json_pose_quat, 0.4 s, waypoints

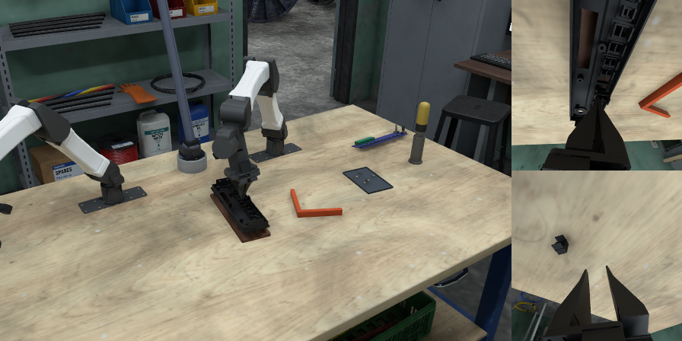R 263 -677 42, 15 -8 -99, 59 80 3, 31. L 348 -15 72, 30 5 -95, 15 98 10, 0. Camera 1456 -687 853, -74 48 -48, 54 84 0
{"right": {"position": [0.263, -0.677, 0.042], "rotation": [0.085, 0.312, 0.946, -0.012], "gripper": 0.031}, "left": {"position": [0.348, -0.015, 0.072], "rotation": [0.148, 0.080, 0.985, 0.039], "gripper": 0.000}}

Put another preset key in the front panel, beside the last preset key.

{"right": {"position": [0.212, -0.689, 0.051], "rotation": [0.019, 0.274, 0.962, -0.008]}}
